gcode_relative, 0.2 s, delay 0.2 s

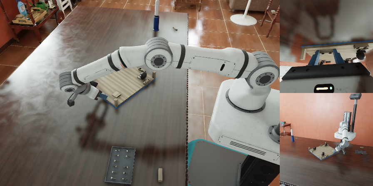R 692 169 40, -20 -62 -76, 95 -31 0, 46. Base. Camera 208 808 776, 29 -67 -68, -92 -40 0

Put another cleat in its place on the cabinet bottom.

G91 G1 X-0.5 Y-2.4 Z-4.0 A0.0 B0.0 C0.0 S39.9
